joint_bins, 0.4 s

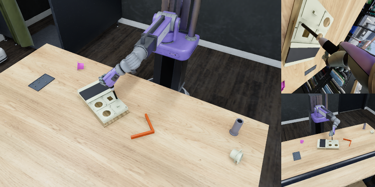R joints -6 96 105 -48 -71 -32, 701 -104 184, -11 -91 -40, 88 10 -47, 0, tips 36 65 102, 19 31 74, 5 29 74, -8 26 70, -19 29 64. Torso joints 530. Base. Camera 1429 524 1021, -63 -33 -71, -47 88 1

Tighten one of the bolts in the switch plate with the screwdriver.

128 128 128 128 128 128 0 128 128 128 128 128 128 128 128 128 128 128 128 128 128 128 128 128 128 128
